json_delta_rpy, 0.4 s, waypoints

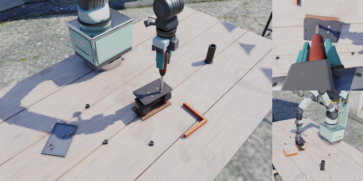R 449 -51 259, 0 0 -100, 14 -99 0, 34. Camera 879 -612 814, -51 49 -71, 70 71 -1

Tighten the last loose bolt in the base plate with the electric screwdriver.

{"arm": {"position": {"x": -0.5, "y": 0.6, "z": -4.4}, "rotation": {"roll": 0.3, "pitch": 0.2, "yaw": 0.0}, "grip": 0.00}}
